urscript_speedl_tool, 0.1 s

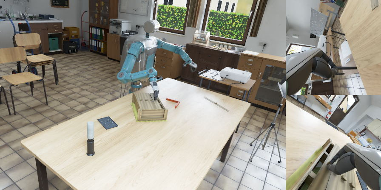R 170 720 1578, 2 100 -8, 19 -9 -98, 0, tips 16 38 124, 16 56 125, 6 45 63. L 619 660 2261, 13 86 49, -99 6 16, 0, tips 15 -43 123, 17 -50 124, 7 -45 63. Base. Camera 841, 4 40 91, 100 -10 0

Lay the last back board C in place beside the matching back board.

speedl(in_tool([0.000, -0.002, 0.020, 0.00, 0.00, 0.00]), a=5) # right
rq_move(255) # right
set_thumb([0.000, 0.000, 0.000]) # right
set_index([0.000, 0.000, 0.000]) # right
set_middle([0.000, 0.000, 0.000]) # right
speedl(in_tool([0.000, 0.000, 0.000, 0.00, 0.00, 0.00]), a=5) # left
rq_move(254) # left
set_thumb([0.000, 0.000, 0.000]) # left
set_index([0.000, 0.000, 0.000]) # left
set_middle([0.000, 0.000, 0.000]) # left
set_base([0.000, 0.000, 0.00])
